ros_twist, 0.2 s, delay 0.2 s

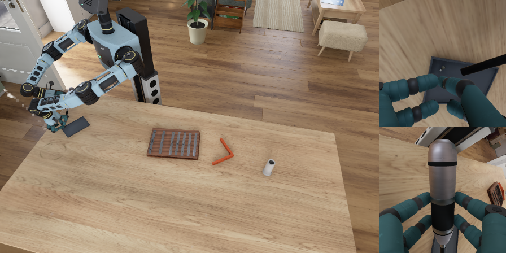R 381 -116 104, -72 41 -56, -15 69 70, 26, tips 19 -21 130, 19 21 131, -19 21 131, -19 -21 130. L 498 -12 42, -25 -5 -97, -95 -19 26, 0, tips 1 0 132, 19 -13 105, -19 -13 106, -19 13 106. Base. Camera 593 1199 1166, -44 -46 -77, -72 69 -1

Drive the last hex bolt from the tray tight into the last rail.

right_twist: {linear: {x: 0.001, y: 0.001, z: -0.002}, angular: {x: 0.00, y: 0.00, z: 0.00}}
right_gripper: {position: 0.011}
right_thumb: {thumb_x: 0.000, thumb_y: 0.000, thumb_z: 0.000}
right_index: {index_x: 0.000, index_y: 0.000, index_z: 0.000}
right_middle: {middle_x: 0.000, middle_y: 0.000, middle_z: 0.000}
right_ring: {ring_x: 0.000, ring_y: 0.000, ring_z: 0.000}
left_twist: {linear: {x: 0.000, y: 0.000, z: 0.000}, angular: {x: 0.00, y: 0.00, z: 0.00}}
left_gripper: {position: 0.000}
left_thumb: {thumb_x: 0.000, thumb_y: 0.000, thumb_z: 0.000}
left_index: {index_x: 0.000, index_y: 0.000, index_z: 0.000}
left_middle: {middle_x: 0.000, middle_y: 0.000, middle_z: 0.000}
left_ring: {ring_x: 0.000, ring_y: 0.000, ring_z: 0.000}
cmd_vel: {linear: {x: 0.000, y: 0.000}, angular: {z: 0.00}}
